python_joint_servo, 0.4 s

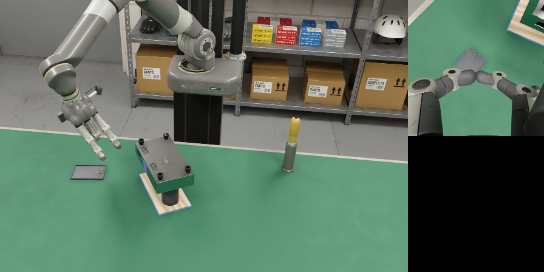R joints 44 41 16 82 -34 90 -102, 529 -289 164, -22 19 -96, 66 75 0, 0, tips 0 -13 158, 30 116 164, 0 10 160, -30 115 165. Torso joints 706. Base. Camera 1739 199 1031, -82 -8 -56, -11 99 3
arm.servo_j([0.767, 0.711, 0.287, 1.438, -0.587, 1.562, -1.772])
arm.gripper.move(0.000)
arm.move_thumb(0.000, -0.013, 0.158)
arm.move_index(0.030, 0.116, 0.164)
arm.move_middle(0.000, 0.010, 0.160)
arm.move_ring(-0.030, 0.115, 0.165)
torso.move(0.706)
base.move(0.000, 0.000, 0.000)

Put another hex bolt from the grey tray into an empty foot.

arm.servo_j([0.673, 0.761, 0.298, 1.304, -0.848, 1.888, -2.200])
arm.move_thumb(0.000, -0.012, 0.157)
arm.move_middle(0.000, 0.007, 0.159)
arm.move_ring(-0.030, 0.119, 0.161)
